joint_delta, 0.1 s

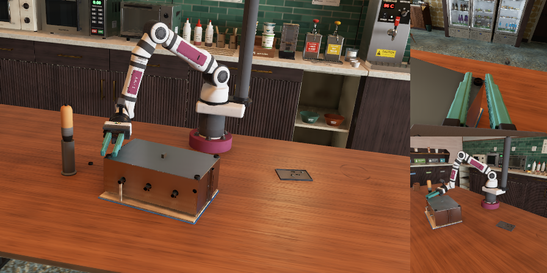R joints 47 54 110 96 82 -10, 484 -228 891, 96 16 -21, 17 -99 0, 22. Camera 1500 181 1355, -93 -13 -35, -16 98 8

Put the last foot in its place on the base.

R501491502496497507508
